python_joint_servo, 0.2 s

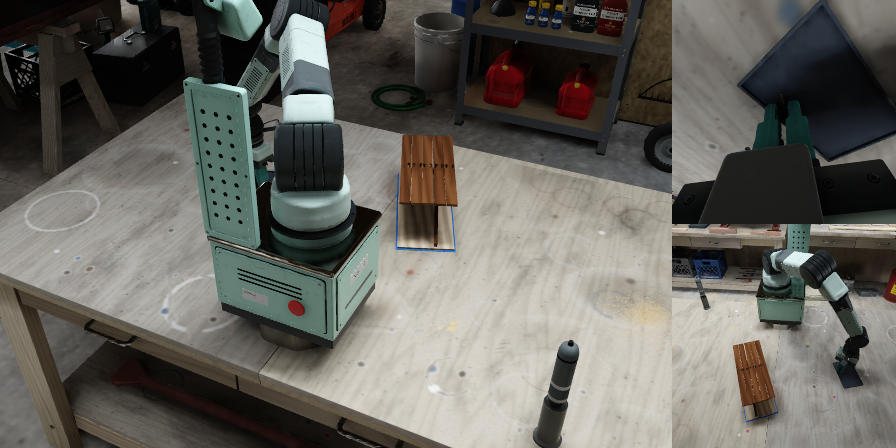R joints -28 67 27 91 -53 42 -76, 364 318 20, 4 -14 -99, 30 94 -12, 10. Camera -927 -554 1003, 72 37 -58, 45 -89 -1
arm.servo_j([-0.493, 1.165, 0.476, 1.590, -0.924, 0.735, -1.330])
arm.gripper.move(0.010)

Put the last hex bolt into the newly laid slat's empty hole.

arm.servo_j([-0.495, 1.169, 0.473, 1.587, -0.927, 0.731, -1.328])
